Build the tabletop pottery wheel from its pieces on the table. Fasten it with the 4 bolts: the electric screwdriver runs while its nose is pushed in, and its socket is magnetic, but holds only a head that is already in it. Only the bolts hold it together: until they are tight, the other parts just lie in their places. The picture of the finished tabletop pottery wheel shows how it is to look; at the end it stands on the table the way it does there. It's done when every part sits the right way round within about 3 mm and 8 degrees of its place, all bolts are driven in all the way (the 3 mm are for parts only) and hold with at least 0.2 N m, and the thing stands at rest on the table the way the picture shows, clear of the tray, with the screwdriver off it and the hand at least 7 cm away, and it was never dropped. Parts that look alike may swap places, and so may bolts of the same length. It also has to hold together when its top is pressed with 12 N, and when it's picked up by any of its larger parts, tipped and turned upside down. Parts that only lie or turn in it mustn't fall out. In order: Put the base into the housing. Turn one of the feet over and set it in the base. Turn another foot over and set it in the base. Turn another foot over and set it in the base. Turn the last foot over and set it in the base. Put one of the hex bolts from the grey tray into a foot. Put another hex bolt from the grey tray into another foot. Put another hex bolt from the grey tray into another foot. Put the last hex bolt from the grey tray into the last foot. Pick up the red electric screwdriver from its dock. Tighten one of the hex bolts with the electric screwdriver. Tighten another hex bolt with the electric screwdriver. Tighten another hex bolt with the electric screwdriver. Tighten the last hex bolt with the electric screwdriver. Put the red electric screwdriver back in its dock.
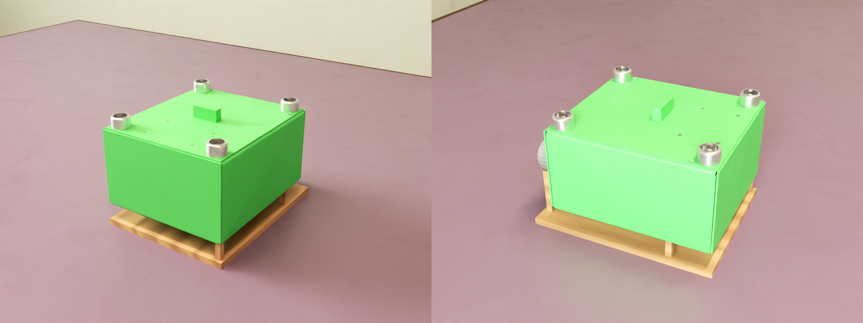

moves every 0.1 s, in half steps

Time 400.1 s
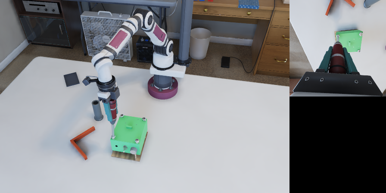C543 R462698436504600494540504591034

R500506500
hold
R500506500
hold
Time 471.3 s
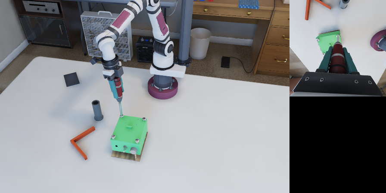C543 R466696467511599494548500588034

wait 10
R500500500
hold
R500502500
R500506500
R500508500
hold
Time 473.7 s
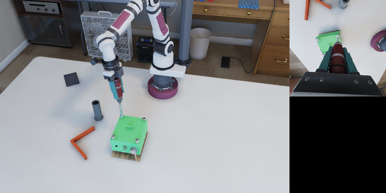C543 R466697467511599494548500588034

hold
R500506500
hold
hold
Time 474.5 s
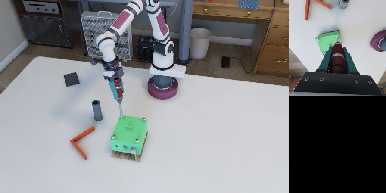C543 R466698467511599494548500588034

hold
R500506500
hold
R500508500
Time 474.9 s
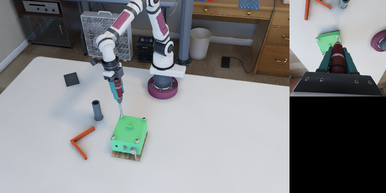C543 R466698467511599494548500588034

hold
hold
hold
hold
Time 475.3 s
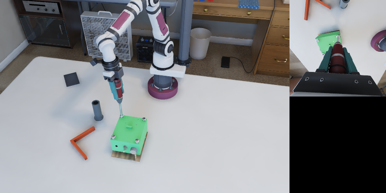C543 R466698467511599494548500588034

hold
hold
hold
hold
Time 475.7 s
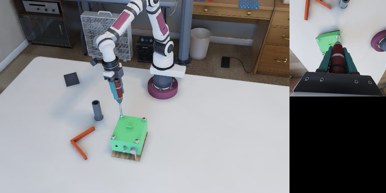C543 R466698467511599494548500588034

R500506500
hold
hold
hold
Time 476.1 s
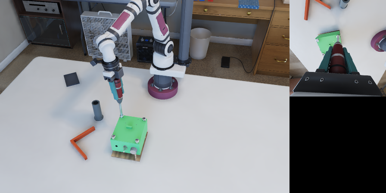C543 R466698467511599494548500588034

R500506500
hold
hold
R500506500
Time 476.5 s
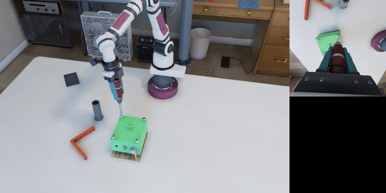C543 R466698467511599494548500588034

hold
hold
hold
hold
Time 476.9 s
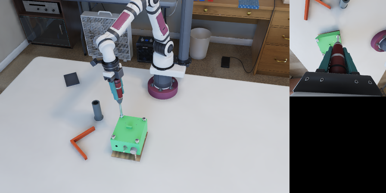C543 R466698467511599494548500588034

hold
hold
hold
hold
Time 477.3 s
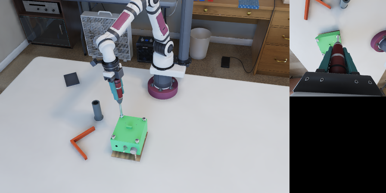C543 R466698467511599494548500588034

hold
hold
hold
hold
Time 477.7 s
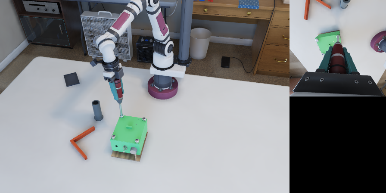C543 R466698467511599494547500588034

hold
hold
hold
hold
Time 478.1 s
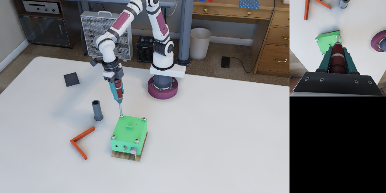C543 R466698467511599494548500588034

hold
hold
hold
hold
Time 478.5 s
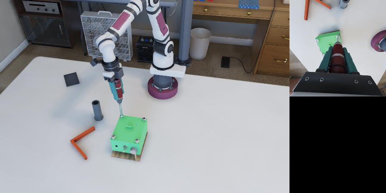C543 R466698467511599494548500588034

hold
hold
hold
hold
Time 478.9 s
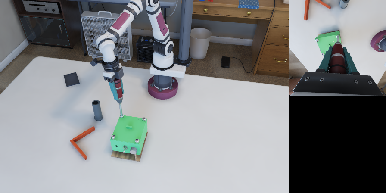C543 R466698467511599494548500588034

hold
hold
hold
hold
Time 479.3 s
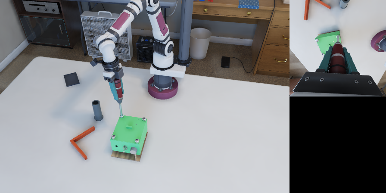C543 R466698467511599494548500588034

hold
hold
hold
hold
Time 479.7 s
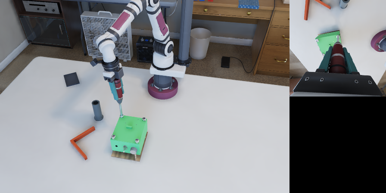C543 R466698467511599494548500588034

hold
hold
hold
hold
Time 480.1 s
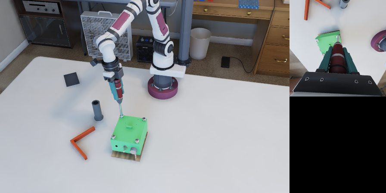C543 R466698467511599494548500588034

hold
hold
hold
hold
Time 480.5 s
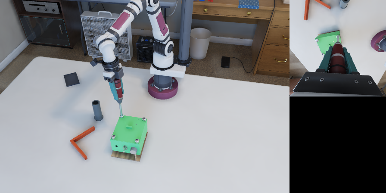C543 R466698467511599494548500588034

hold
hold
hold
hold
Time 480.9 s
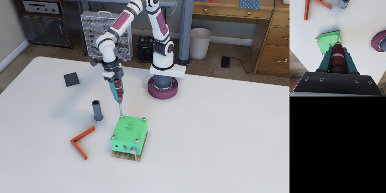C543 R466698467511599494548500588034

hold
hold
hold
hold
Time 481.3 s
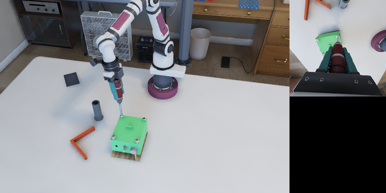C543 R466698467511599494548500588034

hold
hold
hold
hold
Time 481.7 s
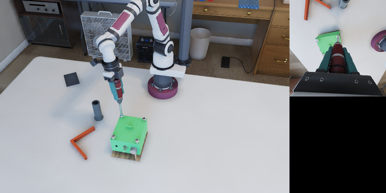C543 R466698467511599494548500588034

hold
hold
hold
hold
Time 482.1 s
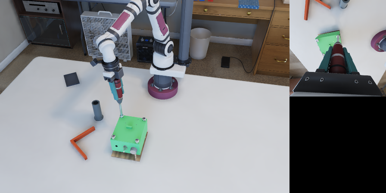C543 R466698467511599494548500588034

hold
hold
hold
hold
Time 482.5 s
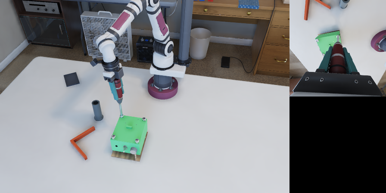C543 R466698467511599494548500588034

hold
hold
hold
hold
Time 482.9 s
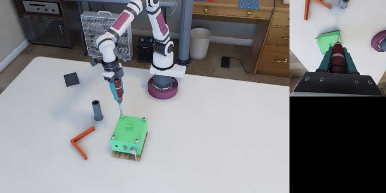C543 R466698467511599494548500588034

hold
hold
R500502500
R500492500
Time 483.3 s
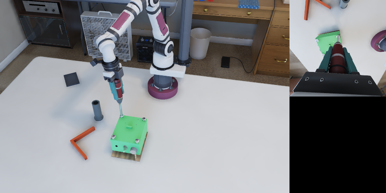C543 R466698467511599494548500588034

R499482502
R499474502
R492470507
R473472517
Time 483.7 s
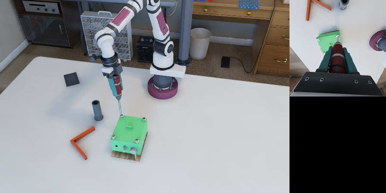C543 R465694467511599494548500587034

R452474531
R435476545
R423482554
R417488559
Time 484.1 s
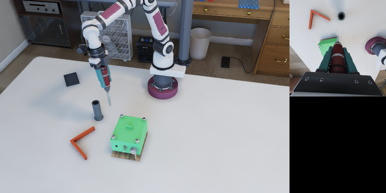C543 R450689478512599493548500587034

R418494557502500504500
R425500552
R435506545
R452516531
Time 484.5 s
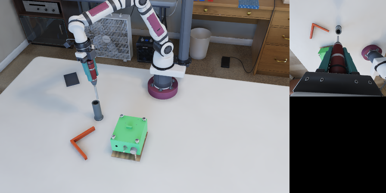C543 R435689488510599494548501587034

R469524519
R485524509
R497518503
hold
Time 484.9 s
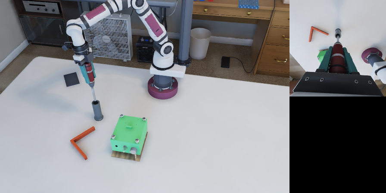C543 R433694490510599494548500587034

hold
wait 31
R498500499
R498510499
R500522500
